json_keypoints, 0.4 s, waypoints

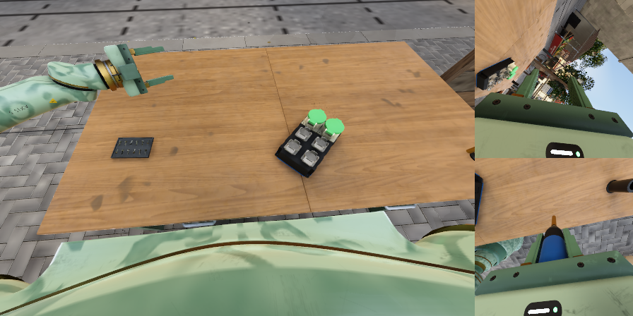R 313 -723 279, 0 0 -100, 0 -100 0, 36. L 601 162 283, 51 -84 -17, 44 10 89, 59. Base. Camera 141 -6 563, 45 -4 -89, -9 -100 0
{"right": {"points": [313.1, -723.2, 399.4, 313.1, -694.9, 279.4, 313.2, -751.1, 279.4]}, "left": {"points": [539.5, 263.0, 303.2, 618.5, 165.7, 318.3, 583.5, 158.2, 248.3]}, "base": [0.0, 0.0, 0.000]}

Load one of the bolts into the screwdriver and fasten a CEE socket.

{"right": {"points": [312.8, -722.9, 400.9, 312.9, -699.7, 281.0, 312.9, -745.9, 280.9]}, "left": {"points": [523.3, 264.9, 300.3, 554.0, 143.8, 281.9, 540.4, 176.5, 211.8]}, "base": [0.0, 0.1, 0.000]}
